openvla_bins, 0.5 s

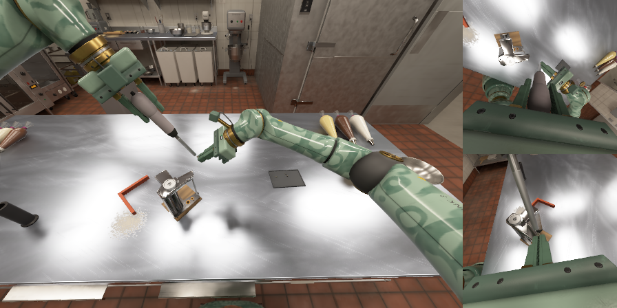R -97 12 515, -78 46 42, -7 -74 67, 2. L -195 -103 378, 43 59 69, 78 -62 5, 35. Base. Head 0 44. Camera 591, 0 -72 -70

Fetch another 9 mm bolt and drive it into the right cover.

125 123 124 167 112 117 1 128 128 128 128 128 128 58 128 128 128 128 128
